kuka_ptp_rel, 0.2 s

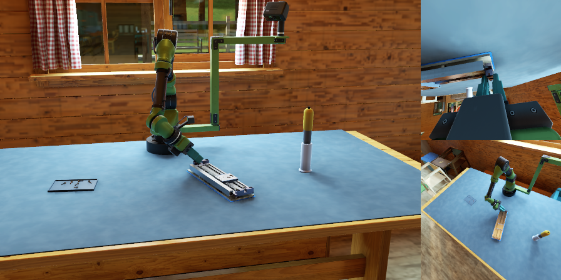R joints 0 31 -12 124 30 76 0, 289 82 47, -20 68 -70, -96 -29 0, 12. Camera 1844 -194 570, -94 20 -28, 20 98 0

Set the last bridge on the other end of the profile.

PTP_REL {A1 0.01, A2 0.45, A3 0.09, A4 -0.07, A5 0.36, A6 -0.30, A7 -0.20}
GRIP(0.2)
